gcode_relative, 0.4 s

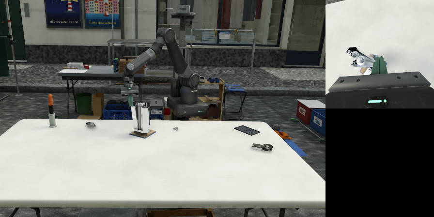R 404 -517 954, 64 -3 -77, -18 -98 -11, 0. Base. Camera 2185 -789 1518, -92 25 -31, 25 97 2

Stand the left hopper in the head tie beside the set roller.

G91 G1 X0.1 Y9.8 Z0.8 A-3.7 B-0.3 C1.1 S0.0
